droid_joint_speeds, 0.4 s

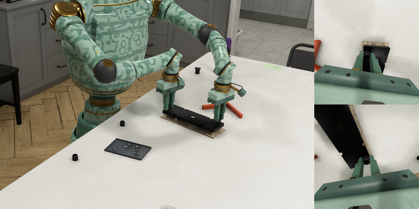R joints 72 5 -84 92 101 -115 123, 410 46 58, -1 0 -100, 0 -100 0, 19. L joints 83 16 -86 56 107 -98 70, 610 137 59, 0 0 -100, 0 -100 0, 19. Torso joints 284. Base. Camera 1615 -1150 851, -66 62 -42, 67 74 5

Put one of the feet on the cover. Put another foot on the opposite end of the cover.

[-0.03, 0.00, 0.00, -0.04, -0.05, 0.03, -0.04, 1.00, -0.03, -0.01, 0.00, -0.03, -0.03, 0.04, -0.03, 1.00, 0.000, 0.000, 0.000, 0.000]
